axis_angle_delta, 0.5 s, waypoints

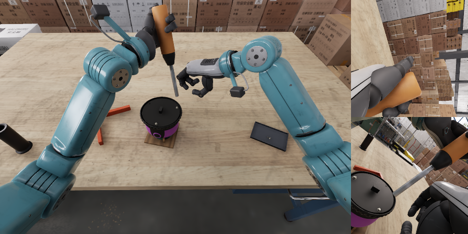R 586 -43 148, 13 23 -97, 49 84 26, 4, tips 18 33 106, 18 61 108, 7 43 74. L 630 -17 350, 32 -85 42, -88 -9 47, 0, tips 65 -96 78, 20 -28 80, 4 -26 68. Base. Head 0 50. Camera 186 0 502, 64 0 -77, 0 -100 0

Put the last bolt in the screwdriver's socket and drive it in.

right position: 0.0 0.0 0.0; rotation: 0.41 0.86 -0.30 0.4; gripper: 0.4; thumb: 0.0 0.0 0.0; index: 0.0 -0.1 0.0; middle: 0.0 0.0 0.0
left position: 0.0 0.0 0.4; rotation: 0.86 0.51 -0.10 0.2; thumb: -0.1 0.1 0.2; index: 0.1 -0.2 -1.0; middle: 0.0 -0.4 -0.8
base: 0.0 0.0 0.0
